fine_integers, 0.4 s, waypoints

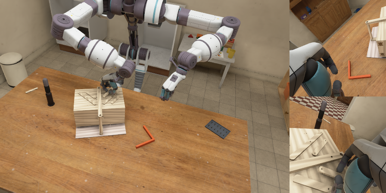R 543 45 175, 9 -3 -100, -33 -94 0, 1, tips 24 42 133, 27 72 135, 9 56 78. L 563 432 273, 0 0 -100, -94 34 0, 8, tips 24 -38 133, 26 -79 136, 9 -54 93. Base. Camera 1588 532 1150, -74 -17 -65, -29 95 8
54262,4534,17488,30774,-5303,1400,138,2446,4198,13328,2748,7182,13542,900,5571,7829,56344,43168,27281,18055,-25642,7,839,2387,-3792,13345,2608,-7910,13579,890,-5433,9256,0,0,0

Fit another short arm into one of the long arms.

54153,4190,16609,30774,-5304,1399,0,2444,4776,13069,2833,6635,13260,900,5619,7904,56345,43165,27282,18053,-25642,7,810,2392,-3815,13271,2609,-7914,13574,891,-5434,9268,2,-4,1
